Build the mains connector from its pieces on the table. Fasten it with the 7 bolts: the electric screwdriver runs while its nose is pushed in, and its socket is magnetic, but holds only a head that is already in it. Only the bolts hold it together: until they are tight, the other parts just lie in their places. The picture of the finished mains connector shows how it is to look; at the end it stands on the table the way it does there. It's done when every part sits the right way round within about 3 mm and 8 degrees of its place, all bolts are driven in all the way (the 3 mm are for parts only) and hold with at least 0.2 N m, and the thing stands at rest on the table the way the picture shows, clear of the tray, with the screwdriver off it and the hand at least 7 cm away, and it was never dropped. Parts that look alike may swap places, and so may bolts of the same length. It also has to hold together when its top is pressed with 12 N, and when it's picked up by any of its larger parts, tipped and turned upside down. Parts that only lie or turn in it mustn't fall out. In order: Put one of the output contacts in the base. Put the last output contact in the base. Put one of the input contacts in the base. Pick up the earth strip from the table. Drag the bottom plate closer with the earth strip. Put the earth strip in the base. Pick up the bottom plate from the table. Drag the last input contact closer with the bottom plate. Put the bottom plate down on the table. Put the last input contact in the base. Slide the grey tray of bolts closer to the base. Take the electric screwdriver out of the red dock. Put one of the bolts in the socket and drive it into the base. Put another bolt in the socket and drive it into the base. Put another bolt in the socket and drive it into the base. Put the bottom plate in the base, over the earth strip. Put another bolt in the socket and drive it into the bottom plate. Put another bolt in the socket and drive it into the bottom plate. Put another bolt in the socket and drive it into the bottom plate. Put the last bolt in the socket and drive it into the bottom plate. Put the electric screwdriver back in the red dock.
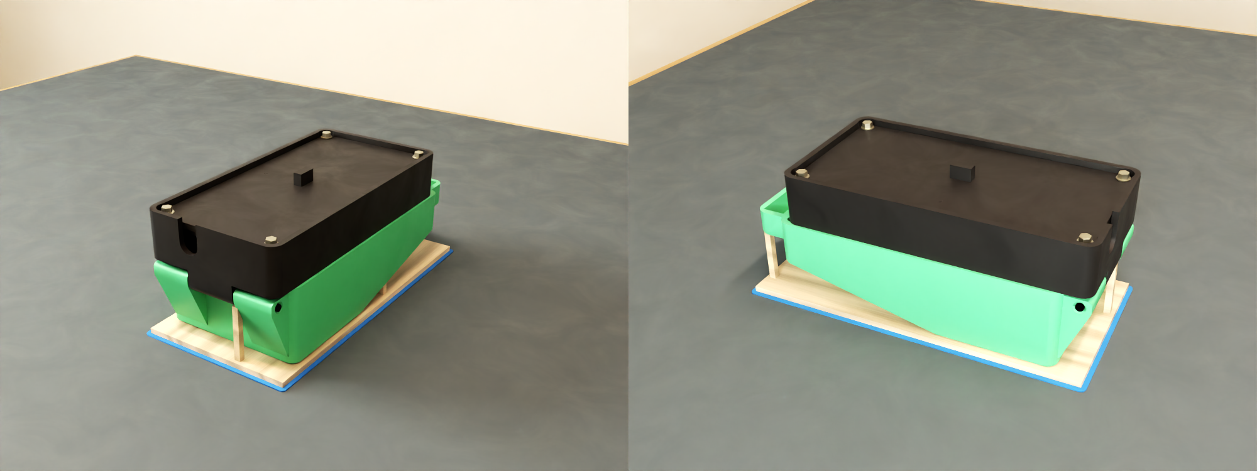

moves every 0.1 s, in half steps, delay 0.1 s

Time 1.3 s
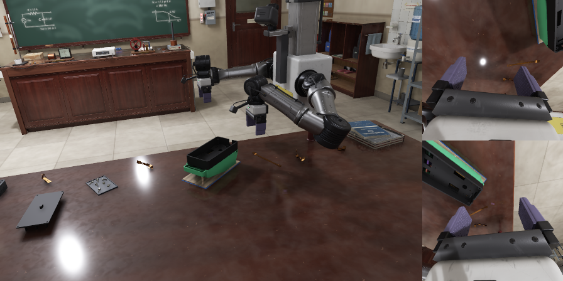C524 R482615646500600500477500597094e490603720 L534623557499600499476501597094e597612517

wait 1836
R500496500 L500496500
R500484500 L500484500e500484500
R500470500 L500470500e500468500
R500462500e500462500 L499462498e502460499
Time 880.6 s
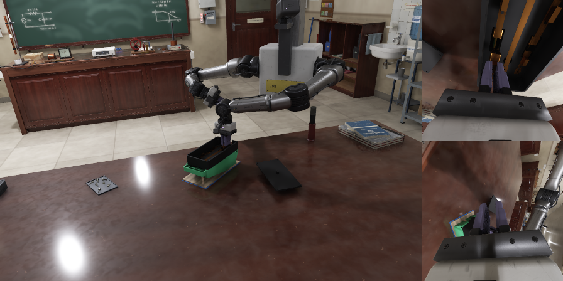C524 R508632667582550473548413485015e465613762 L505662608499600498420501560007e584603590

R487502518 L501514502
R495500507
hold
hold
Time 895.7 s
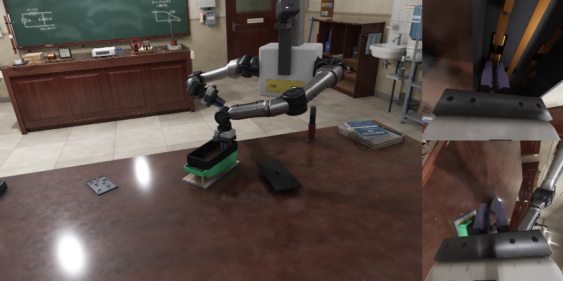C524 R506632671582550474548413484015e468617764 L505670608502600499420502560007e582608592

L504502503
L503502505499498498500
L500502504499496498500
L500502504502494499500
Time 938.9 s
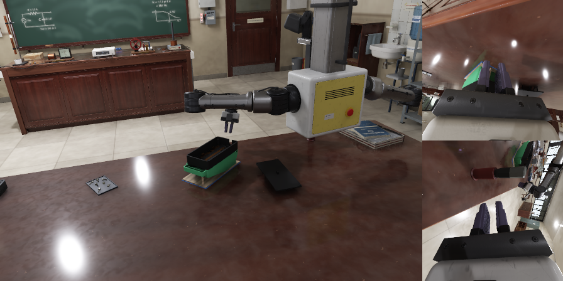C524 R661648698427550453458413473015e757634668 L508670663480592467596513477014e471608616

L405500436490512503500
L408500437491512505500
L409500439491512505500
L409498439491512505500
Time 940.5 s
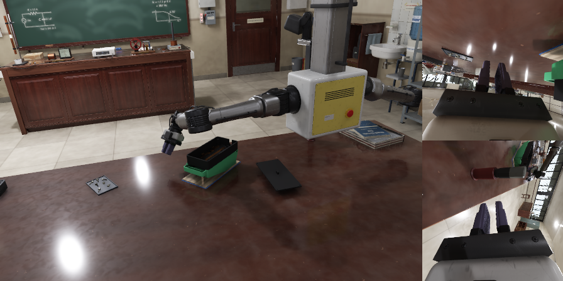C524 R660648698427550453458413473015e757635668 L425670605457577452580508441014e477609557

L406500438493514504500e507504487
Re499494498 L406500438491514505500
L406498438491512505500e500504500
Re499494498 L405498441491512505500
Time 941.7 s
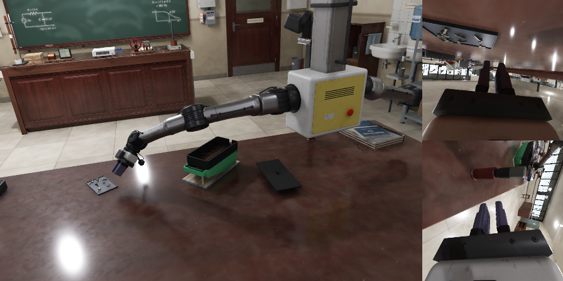C524 R660648698427550453458413473015e757634668 L377675572444566450566499424014e473611568

hold
L499502503
hold
hold
hold
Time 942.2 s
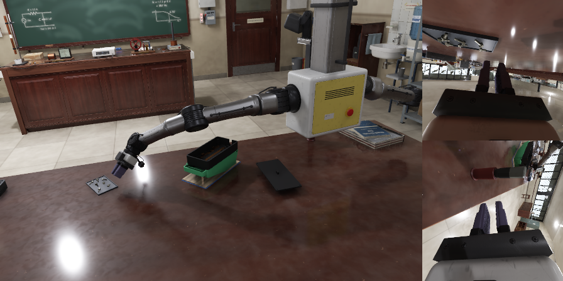C524 R660648698427550453458413473015e757634668 L376677572443566451565500424014e472612570

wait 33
L496506497
L491514491
L485526485
L482536480500498500500
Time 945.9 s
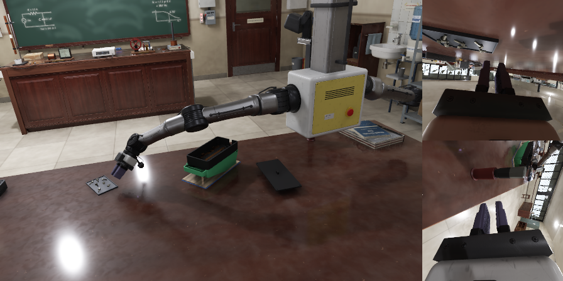C524 R660648698427550453458413473015e757634668 L375678571443566451565500424014e472613572

L484536484
L487530489
L494522494
L498518497
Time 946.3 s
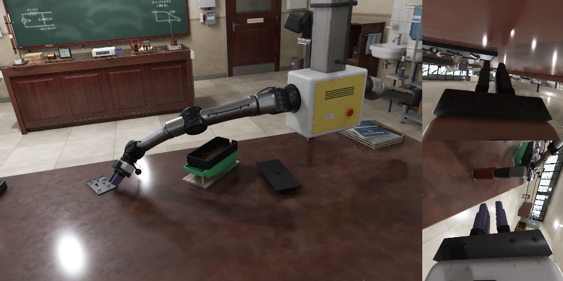C524 R660648698427550453458413473015e757634668 L372686568444566450566500425014e471619581

L499512498
L500508500
L503510501
L505510502500500500486
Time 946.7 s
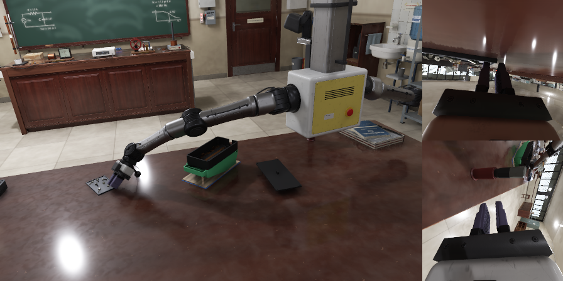C524 R660648698427550453458413473015e757634668 L371687567444566450566500425014e471621583

hold
hold
hold
hold
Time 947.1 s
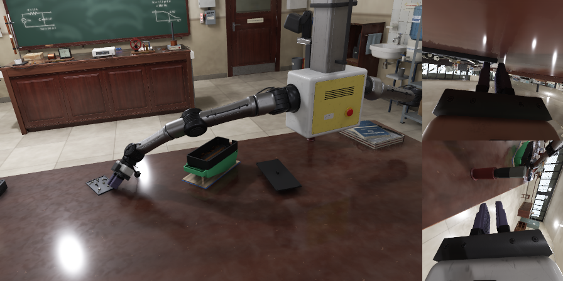C524 R660648698427550453458413473015e757634668 L371687567443565450566500425009e471621582

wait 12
L506508503
hold
L506506503
L505504502499502498500
L506504499499504498500
L508502493501506497500
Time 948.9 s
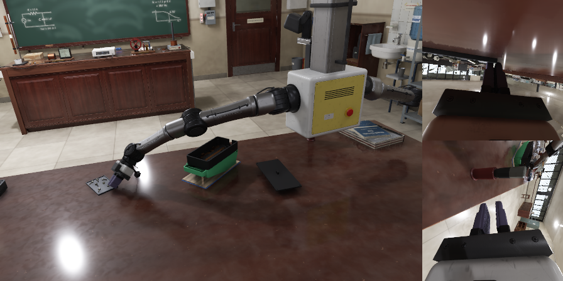C524 R660648698427550453458413473015e757634668 L371687567443565450566500425003e471621582

L509502488501508497500
L511502478499510498500
L511502471499512498500
L515502462497514499500
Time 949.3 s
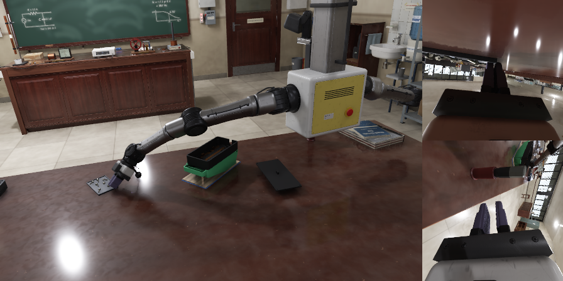C524 R660648698427550453458413473015e757634668 L372687566441566454562501421003e471619578

L517502456497516499500
L519502448496518497500
L521504440496518497500
L524504436497518499500
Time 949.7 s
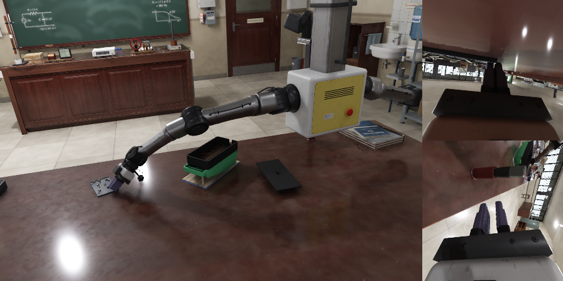C524 R660648698427550453458413473015e757634668 L374687559435566463550501413003e474613567

L529502429496516497500
L537504422494514497500
L543502421495514498500
L546504419495512498500e526476444
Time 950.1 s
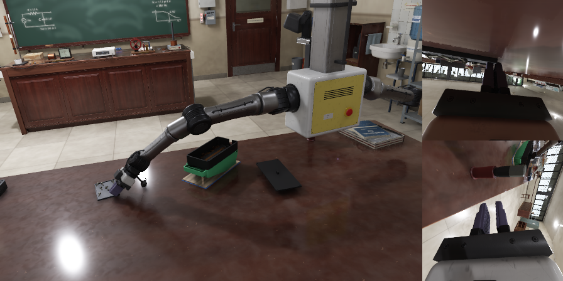C524 R660648698427550453458413473015e757634668 L377688550431566471540501408003e476609560

L546504419496510497500
L552504421
L556504420494502497500
L557504427
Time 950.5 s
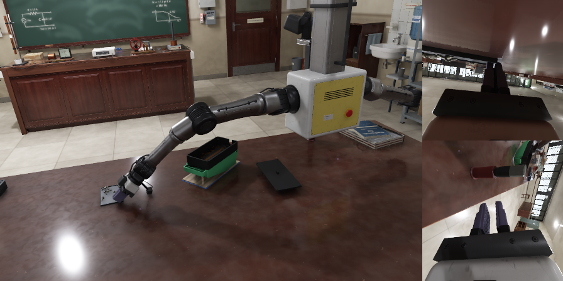C524 R660648698427550453458413473015e757635668 L385687538429567478532502405003e482605549

L559504430496498497500e540488441
Re499494498 L565504432496494497500
L567504440498492497500
L566502447499490498500
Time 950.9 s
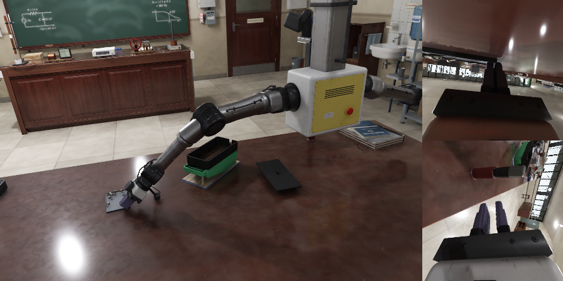C524 R660648698427550453458413473015e757633668 L396687526429566476532500405002e490602537

L573502446498488497500
L576502448496488497500
L575502454496484497500
L574502461496484497500
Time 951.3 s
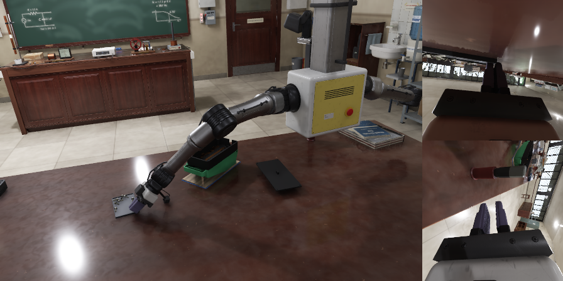C524 R660648698427550453458413473015e757634668 L408687518430566472538501407003e499601527

L579502465498482497500e550488463
L583502467498482497500
L582502470499482498500
L584502474498480497500
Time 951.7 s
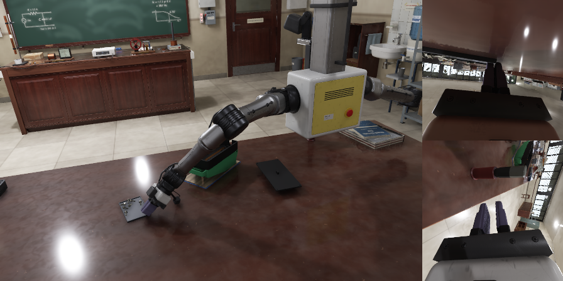C524 R660648698427550453458413473015e757635668 L421687513433566465548502412003e510600519

L581502480498480497500
L580502483498480497500
L583502485496480497500e543492478
Re499494498 L582502491499482498500
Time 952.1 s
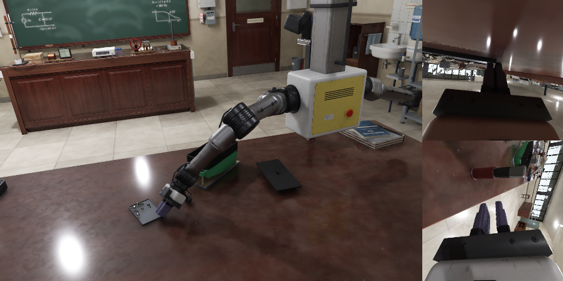C524 R660648698427550453458413473015e757635668 L436687509439566456560501420003e518596515

L581502494499480498500e521474493
L582502495499480498500e499456507
L577502498499482498500e489454513
L578502500501482497500e485454518
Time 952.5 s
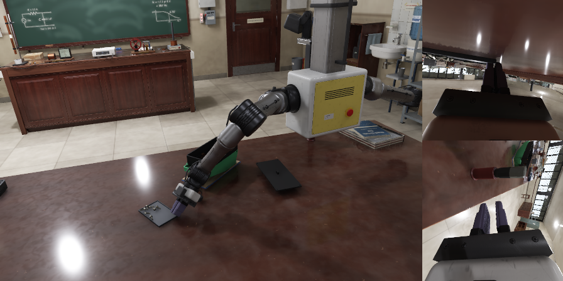C524 R660648698427550453458413473015e757634668 L453687509446566447571501429003e521590514

L576504501499484498500e481460520
L573504503499486498500e483466519
L575504504500486496500e484470516
L575504506500484496500e482474517
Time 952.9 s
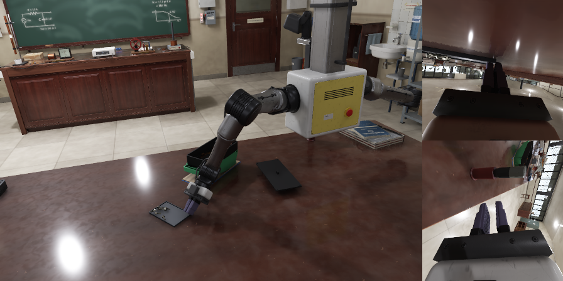C524 R660648698427550453458413473015e757634668 L464687509451566443577502436003e519584517

L573504507500484496500e482478517
L571504508500486496500
L567504509499488498500e491488509
L561504507501488497500e484486516
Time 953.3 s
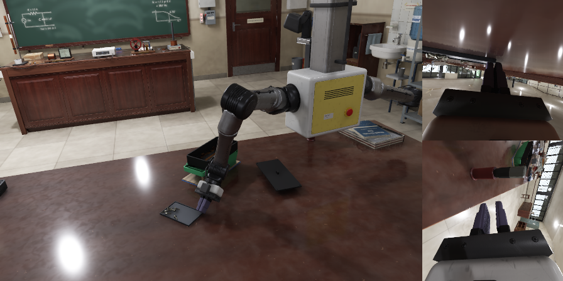C524 R660648698427550453458413473015e757634668 L477687511457566438583502445003e516580520

L552504507502490495500
L540504505
L530504504499496498514
L522504502499496498509
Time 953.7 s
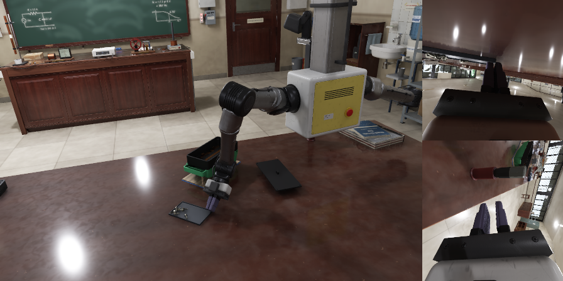C524 R660648698427550453458413473015e757634668 L485687512461566436586502449003e515579521

hold
hold
hold
hold
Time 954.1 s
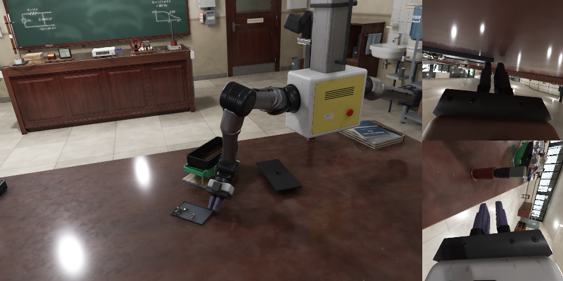C524 R660648697427550453458413473015e757634668 L487687511462566435587501451017e515578521

hold
hold
hold
L505496509e495490507
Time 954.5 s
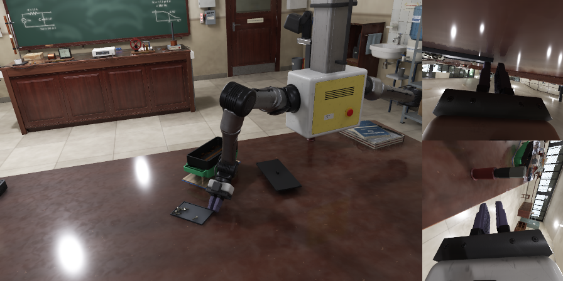C524 R660648698427550453458413473015e757634668 L486687512462566435587501451012e515579521

L506482510e492474514
L509454516e491446528
L510428517e491418546
L509414520e489402566
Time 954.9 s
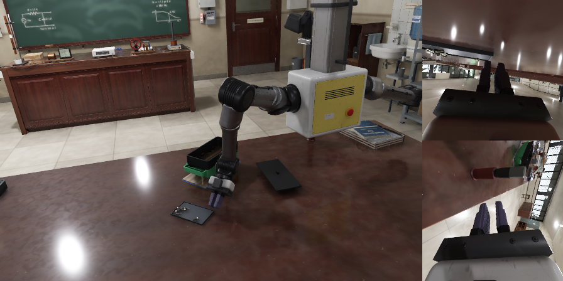C524 R661648698427550453458413473015e757634668 L488683514462566435587501451012e513573524

L508410523e489398579
L509426520e494414575
L509446516e496440559
L505470509
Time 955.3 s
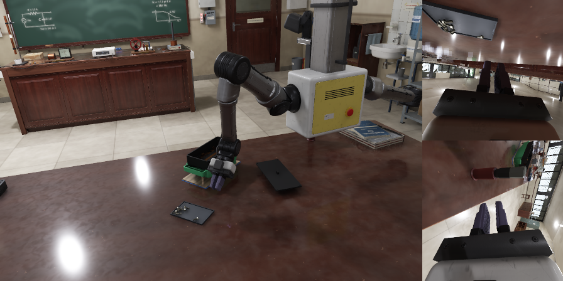C524 R660648698427550453458413473015e757634668 L490664518463567435587501450012e511550542

hold
hold
hold
hold
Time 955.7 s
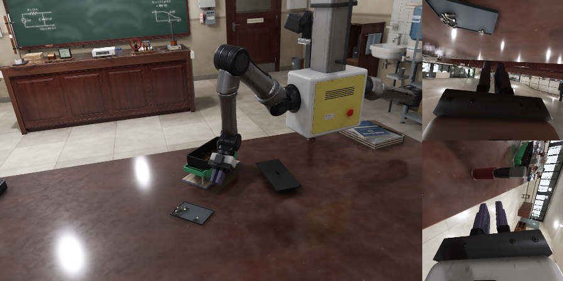C524 R660648698427550453458413473015e757634668 L491661519463567435587501450012e512549543

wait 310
R500500500500500500504
R499498510499504498500e497500506 L499498498e492496511
R496496525499508494500e493502516 L499496498e487494518
R491494549498514488500e492484534 L497494499e488492520
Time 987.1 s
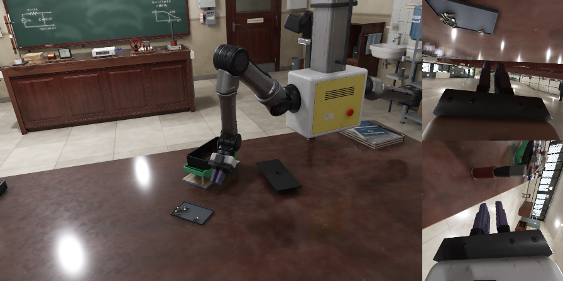C524 R660648699427551454456414474015e757634668 L491661519463567435587500450012e511549544

R485492568497520483505e489472550 L496492500e491490521
R487492579496524481500e486468553 L496492500
R488492578496526481500e479498548 L496490500
R487490579495526480503e467524548 L494488497
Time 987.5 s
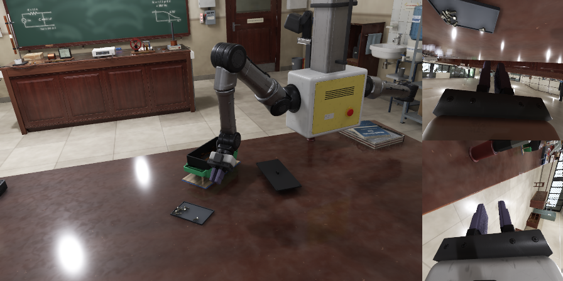C524 R658646713428559463443419484024e754630677 L490659519463567436587500450012e509547548

R483490580495526480500 L494490497e495490516
R481490584495528480504 L493490499
R483492588494528478500 L494492501
R485488588496528477504 L496486497
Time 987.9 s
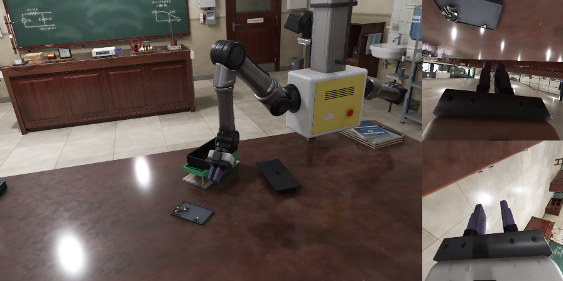C524 R654644733432569476428430502031e744636692 L488657518463567435587500451012e509544551

R485490588496530477500 L495488498
R485490588496530477503 L493488499
R486490590496530477500 L493490499
R487490583496528477500 L495490498e501490513
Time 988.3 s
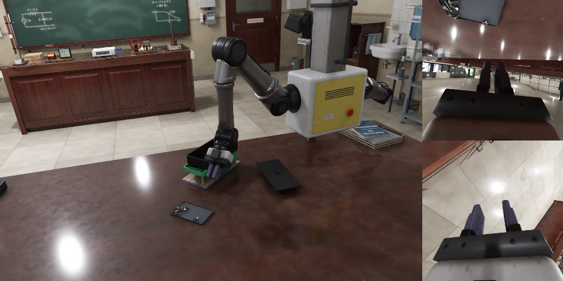C524 R651642750440579486420442518038e734638702 L487655518463567435587500451012e510543552

R488492564496528477500 L495490498e496490521
R490494544496530477500 L494488497e493490524
R494496522496530477500 L494488497
R497498506494528478505 L495488498e496490521
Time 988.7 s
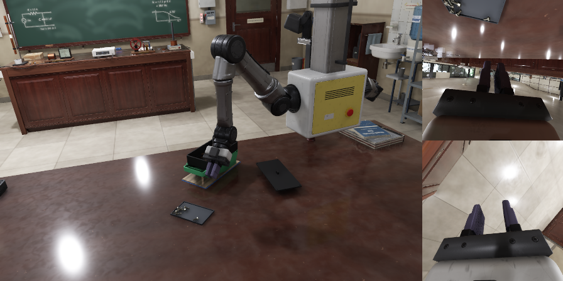C524 R649641762452588495418457537038e724636712 L486652518463567435587500451012e509541556

R497498499494528478500 L495488498
R497498499496528477500 L495488498
R496496500496528477500 L493490499
R495496498494528478497e486474517 L495490498
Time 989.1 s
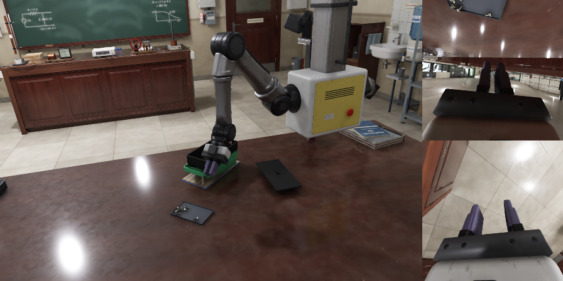C524 R648640762469595500422474558043e719633716 L485650517463567435587500451012e510538560

R496496497494528478500e491464517 L495488498
R499496498494528478500e491462517 L495488498
R497496499494528478500e486464517 L495490498
R497496499494528478500e484464516 L495490498
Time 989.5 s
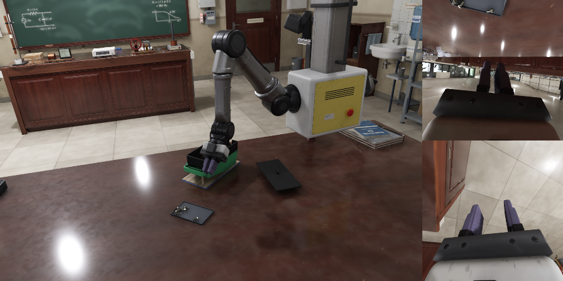C524 R647640762483599501432487572040e718627719 L484648517463567435587500451012e510537562

R496496497494528478500e484464516 L493488499
R496498497496524481500e485468513 L495490498
R499498498497516486500 L497494499
R500498500498510492500e492484507 L499496498
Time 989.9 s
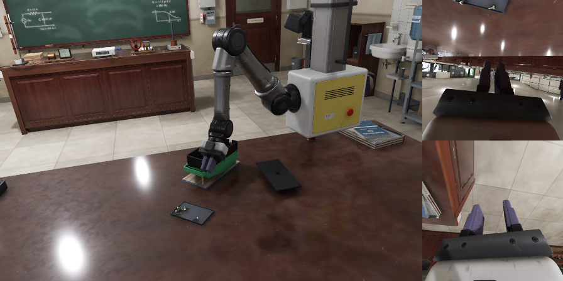C524 R647639762498600500445499584040e714620722 L483645517463567435587500451012e511536563

hold
L500498500
R500498500
hold
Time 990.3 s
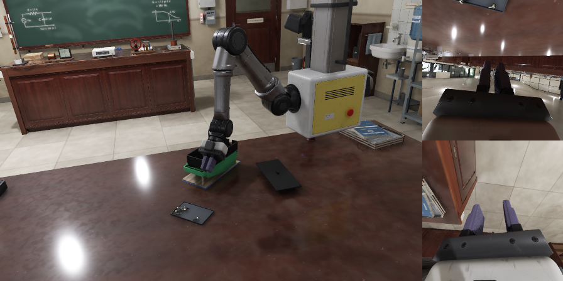C524 R647639762500600499448501585040e714618723 L482645517463567435587500451012e511535564

hold
hold
L498502501
L491502500502498503500
L482504501503494510500
